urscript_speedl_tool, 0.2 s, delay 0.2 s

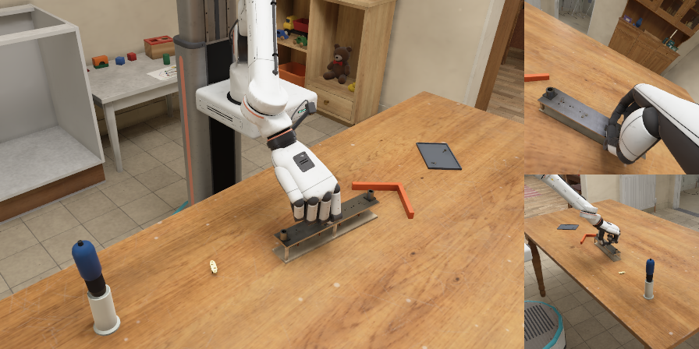R 134 661 827, 11 99 8, 58 0 -81, 0, tips 24 56 154, 27 75 157, 9 63 93, -14 59 83, -30 58 75. Base. Camera 717, 1 55 84, 100 -1 0

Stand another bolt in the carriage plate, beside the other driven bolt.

speedl(in_tool([0.002, -0.005, 0.000, 0.00, 0.00, 0.00]), a=5)
rq_move(254)
set_thumb([0.001, 0.005, -0.001])
set_index([0.000, 0.000, 0.000])
set_middle([0.000, 0.000, 0.000])
set_ring([0.000, 0.000, 0.000])
set_little([0.000, 0.000, 0.000])
set_base([0.000, 0.000, 0.00])
